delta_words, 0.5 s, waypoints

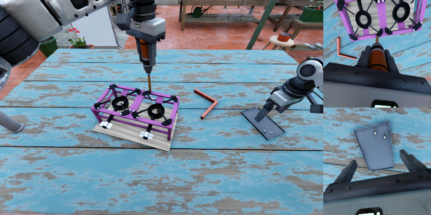R 432 416 316, 1 100 0, -94 1 -35, 110. L -47 229 400, 0 100 0, -78 0 62, 34. Base. Head 0 50. Camera 476, 0 76 64, 100 0 0

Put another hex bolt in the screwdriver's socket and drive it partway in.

R down 1 away 1 tipaway 0 L right 1 down 1 tipaway 0 close 10 B500500500 E500498
